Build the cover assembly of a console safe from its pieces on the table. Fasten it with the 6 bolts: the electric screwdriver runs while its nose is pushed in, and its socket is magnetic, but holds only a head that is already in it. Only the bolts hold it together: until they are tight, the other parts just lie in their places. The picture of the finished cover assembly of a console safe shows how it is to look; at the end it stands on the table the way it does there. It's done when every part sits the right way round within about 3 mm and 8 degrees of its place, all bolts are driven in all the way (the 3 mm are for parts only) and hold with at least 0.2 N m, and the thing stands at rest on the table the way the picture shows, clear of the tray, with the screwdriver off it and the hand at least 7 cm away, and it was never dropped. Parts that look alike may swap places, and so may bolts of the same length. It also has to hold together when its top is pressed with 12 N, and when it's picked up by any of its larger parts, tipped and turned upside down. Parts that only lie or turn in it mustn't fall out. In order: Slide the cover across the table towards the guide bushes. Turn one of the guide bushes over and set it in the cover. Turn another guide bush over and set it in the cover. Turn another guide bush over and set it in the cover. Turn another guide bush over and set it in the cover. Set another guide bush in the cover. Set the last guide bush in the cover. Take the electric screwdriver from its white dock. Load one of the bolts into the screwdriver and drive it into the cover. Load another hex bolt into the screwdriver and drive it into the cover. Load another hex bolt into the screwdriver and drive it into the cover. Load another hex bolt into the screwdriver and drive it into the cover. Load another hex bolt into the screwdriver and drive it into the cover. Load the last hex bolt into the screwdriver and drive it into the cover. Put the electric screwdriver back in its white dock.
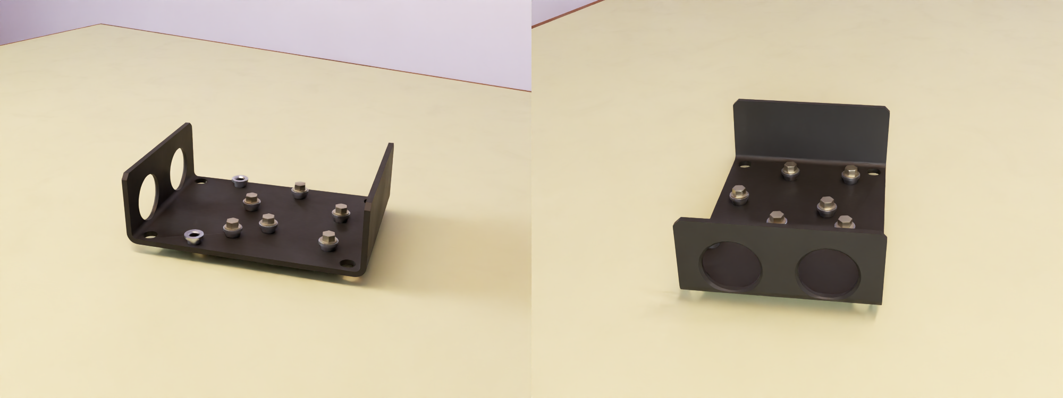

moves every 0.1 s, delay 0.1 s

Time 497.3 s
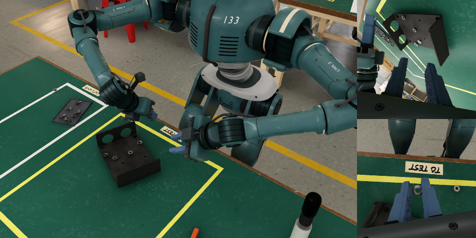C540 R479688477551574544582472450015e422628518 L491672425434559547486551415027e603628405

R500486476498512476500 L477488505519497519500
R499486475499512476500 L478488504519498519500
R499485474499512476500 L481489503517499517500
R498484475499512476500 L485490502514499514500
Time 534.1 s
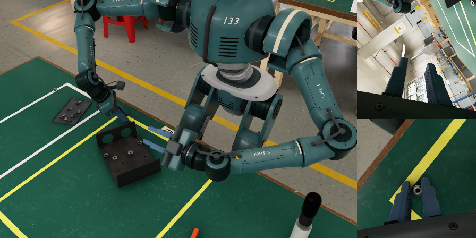C540 R453716505550586512517504402015e416631564 L476664427418506558463572441027e597652409

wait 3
R500501500
R500498501
R500493501
R500485500
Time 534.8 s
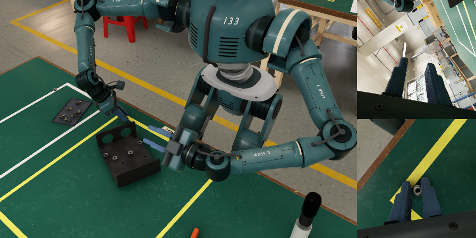C540 R453714505550586513517504402015e416631565 L476664427418506558463572441027e597652409

R500479500
R499474501
R500470500
R502469494499500497500
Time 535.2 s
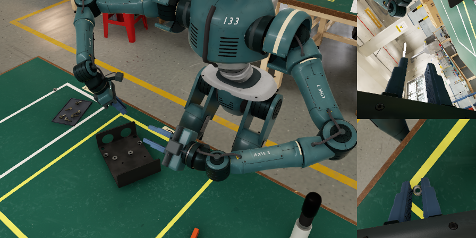C540 R453703505550586512517504402015e417628568 L476664427418506558463572441027e597652409

R505470486498499493500
R509473478496498487500
R512477471493496482500
R514481463490496478500e496505473
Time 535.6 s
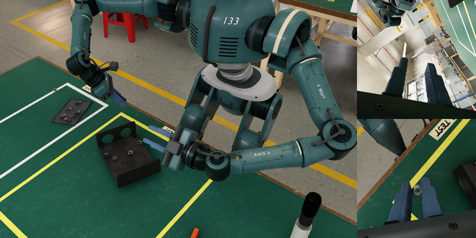C540 R456691496564577509520495402015e416627563 L476664427418506558463572441027e597652409

R516482457488497475500
R516483455486498474500
R516482456485498473500
R516480456485499474500
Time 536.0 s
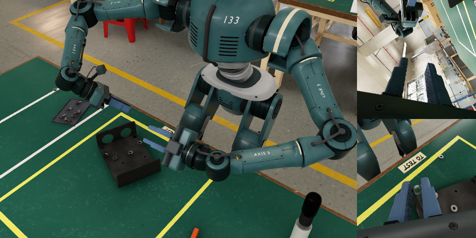C540 R463681477588547500517468407015e415634549 L476664427418506558463572441027e597652409

R517480456485501474500
R516480456485502474500e509526467
R515480457484503475500 Le500500498
R514479456484504475500
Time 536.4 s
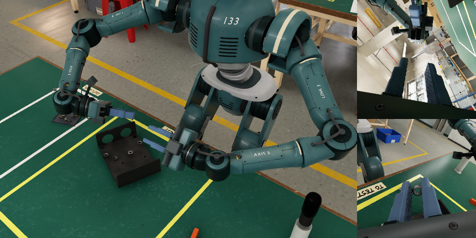C540 R470671458599509492498444417015e419646534 L476664427418506558463572441027e597652408

R513478456484506475500
R511481460486506478500 L500501500
R509485466488506482500
R507490475492505486500
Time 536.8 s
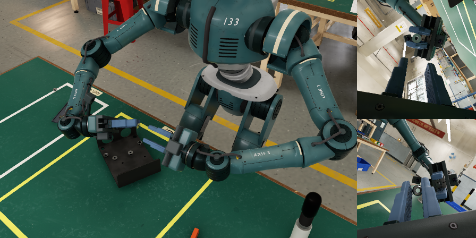C540 R474662441596474486472432432015e429657519 L476664427418506557463572441027e597652408

R505494483495503491500
R502497491497502495500
hold
hold
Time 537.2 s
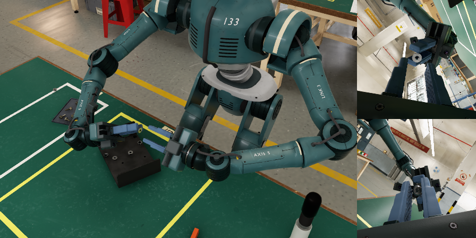C540 R475660436592465484463432437015e433660515 L476664427418506558463572441027e597652408

hold
hold
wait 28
L498500501
L495501503
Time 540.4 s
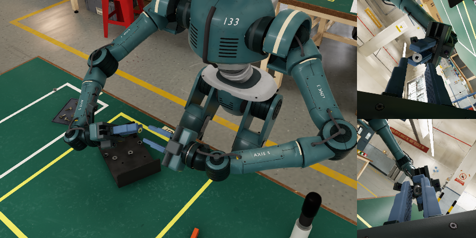C540 R475660436592465484463432436015e433660515 L476664427418506558463572441027e596652408

L493501505
L492501507
L491501507
L491501507
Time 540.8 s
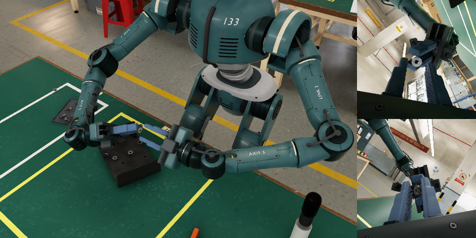C540 R475660436592465484463432436015e433660515 L472665430418506558463572441027e593653408

L493501505
L496501502
L498500501
L498500501
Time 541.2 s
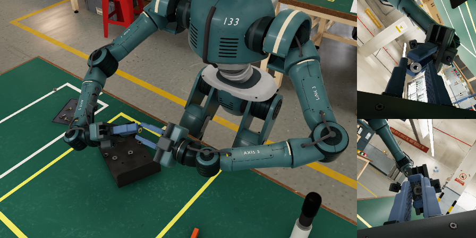C540 R475660436592465484463432436015e433660515 L470665431418506558463572441027e591653408

hold
hold
L500500499501500500473
hold
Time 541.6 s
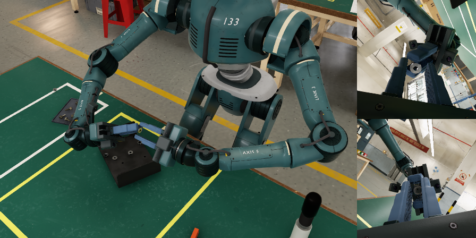C540 R475660436592465484463432436015e433660515 L470665432418506558463572441026e591654408

L500500500500500500500
hold
hold
hold
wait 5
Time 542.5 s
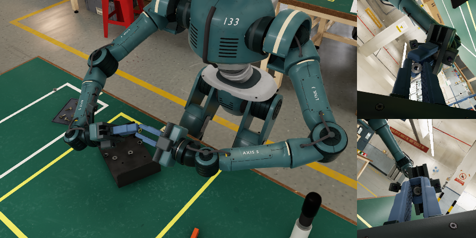C540 R475660436592465484463432436015e433660515 L470665432419505558463572441016e591654408

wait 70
R501499500500500500515
R501499500500500500512
hold
hold
R500501502 L500499499
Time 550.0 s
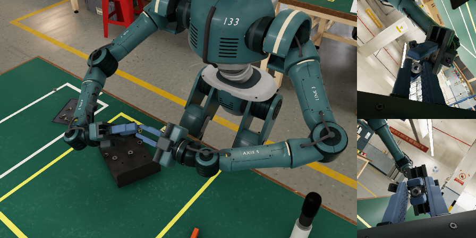C540 R475660436592465484463432437027e433660515 L470665432419506558463572441016e591654408

R498501503 L503499497
R494501504 L506500496
R489500507500499501500 L509501495499500500500
R484502512502499502503e491492509 L509503494496500498500
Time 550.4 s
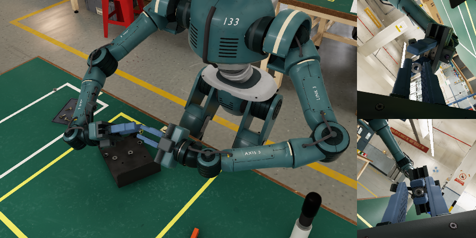C540 R474660437592465484463432436027e432660517 L472665430418506557464572441016e593653408

R479503518505499505500 L506504494492501496500
R475505524509498508500 L500506497487502493500
R474506530512498511500 L494510499482502490500
R473507534515498513500 L489512501478503488500
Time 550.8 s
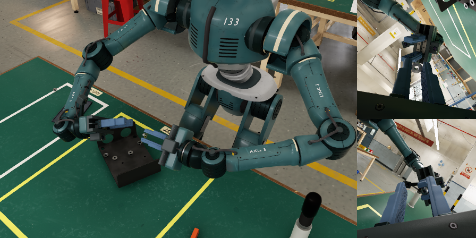C540 R464662446595475483471436429030e425654526 L473667428420521557468565431016e593645405

R471508536517498514500 L487514502475504487500e473454488
R470509537518498515500e484473531 L487514501475505486500
R469509538518499516500 L488513501475507485500
R468509538518500516500 L488513501476508485500
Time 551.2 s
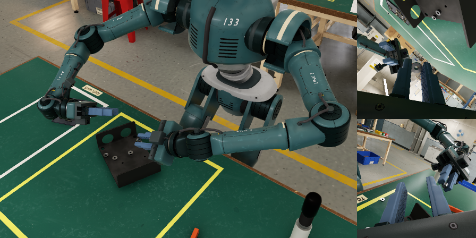C540 R452666461598501482485451414030e418643541 L468673429431555548473542414016e579625402

R469510538518502516500 L487514501476509485500
R470509537518503516500 L487513501477510484500
R469509538518503515500 L488511501478510483500
R467511539517504515500e499480525 L488511500479511483500
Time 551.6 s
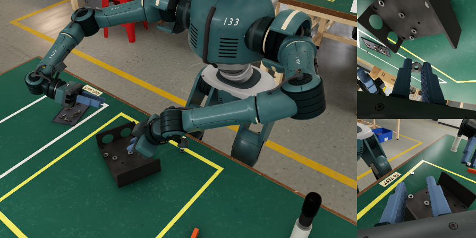C540 R439671477594530483491474404030e415635553 L462679430454583532466517407016e559609407

R467511539517506516500 L488512500480512483500
R467510539517507516500 L489512500481513482500
R468510539516507516500 L490512500483513482500
R467510538515508516500 L491513500485512483500
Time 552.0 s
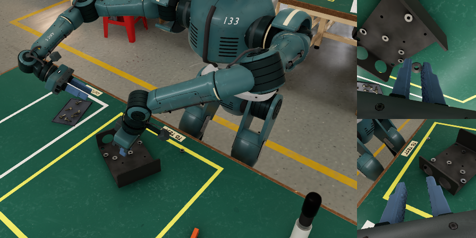C540 R424676494582555485485497401030e416628565 L457684430483598511452501412016e538604419

R467509537515509517500 L493515501488510486500
R467508536514510517500 L495517501492508490500
R467507536513511517500 L497520499495505494500
R465506537512512517500 L499522498
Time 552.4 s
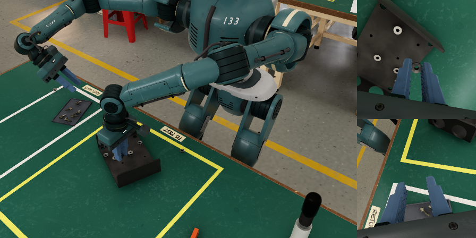C540 R410682510564576489469512406030e419625575 L454691430502600497440499420016e526609428

R464505539512512517500 L501524499499500499500
R463505539511513517500 L501524500
R464507539510513517500 L500521501e499518498
R465508538509513518500 L499517500
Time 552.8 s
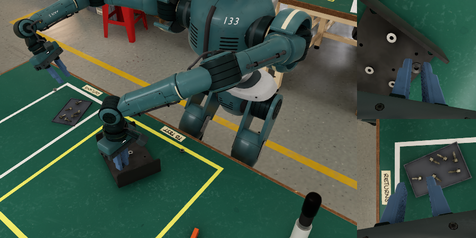C540 R393685526540591493448517416030e422623584 L454701430504600495439498421016e524616428

R467506537508514518500 L499512499
R470506535506514517500 L500508501
R473508530505512515500
R478512523504509513500 L500501500
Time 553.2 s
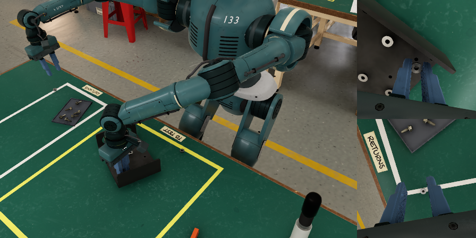C540 R378689542515599498429509431030e427623592 L454706430504600495439498420016e524619428

R485516516503507509500e504505507
R492520511502504505500
R496524506501502503500
R499524503
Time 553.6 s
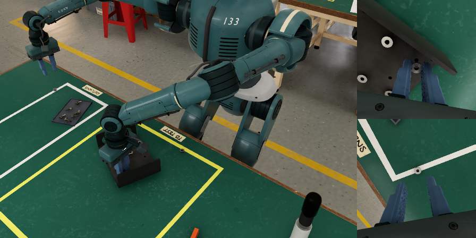C540 R372697548503600501422503437030e428625594 L454706430504600495439498420016e524620428

R500522501500500500500
R499518501
R499512500
R500507500
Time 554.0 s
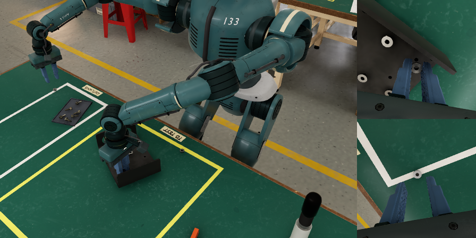C540 R371706549503600501422503438030e427625592 L454706430504600495439498420016e524620428

hold
hold
hold
hold
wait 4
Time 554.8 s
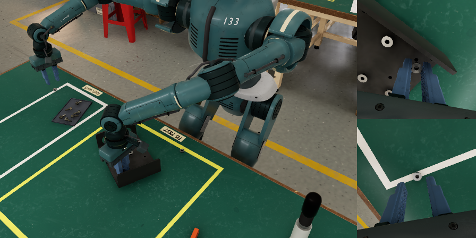C540 R372707549503600501422503438030e427625592 L454706430504600495439498420016e524620428

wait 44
L500501500
L500502500
L500504500
L499505500
L499506500
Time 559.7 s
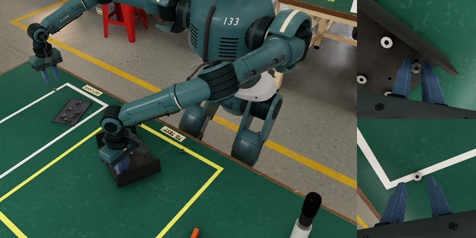C540 R372707549503600501422503438030e427625592 L453707430504600495439498420016e524621428

L500507500
L501507500
L501505499
L500503500
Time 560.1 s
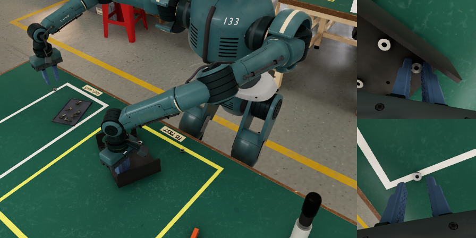C540 R372707549503600501422503438030e427625592 L454710430504600495439498421016e523623428

L500502500
hold
L501500500500500500515
L501500500500500500508
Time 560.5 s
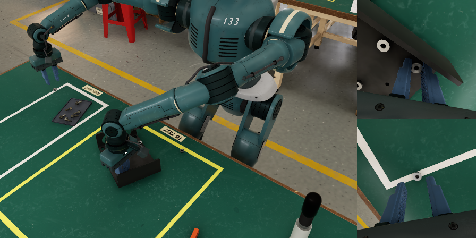C540 R372707549503600501422503438030e427625592 L454711430504600495439498421018e523623428

hold
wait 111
L500499500
L500495500
L499489500
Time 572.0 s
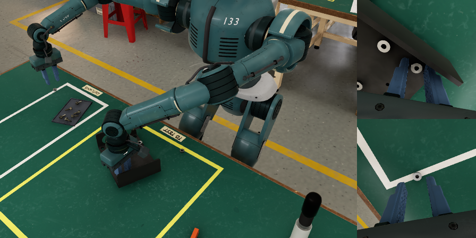C540 R372707549503600501422503438030e427625592 L454710430504600495439498421024e524622428

L499482500
L500475500
L501469501
L503467503500500500507
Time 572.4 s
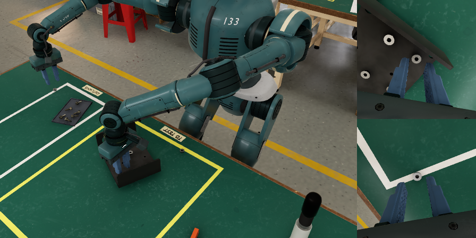C540 R372707549503600501422503438030e427625592 L454699430503600495439498421024e525616427

L510471506500499500500
L518478511500498500500
L525485518500497500500
L531490523501497500500e518474493
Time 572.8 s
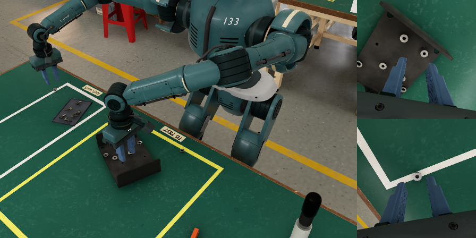C540 R372707549503600501422503438030e427625592 L461689435503600495442497419031e531605423

L535495524501496500500
L537498524500496499500
L539499524500496499500
L540499523500496500500
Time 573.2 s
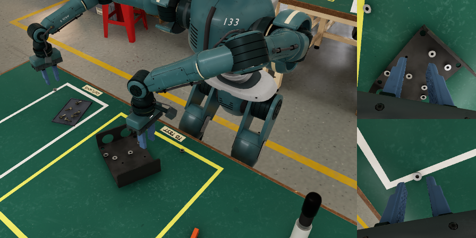C540 R372707549503600501422503438030e427626592 L477688445504600495446498416031e539595421

L541499524501496500500
L540499525501496500500
L534502521500496499500e507484504
L526507517500497499500
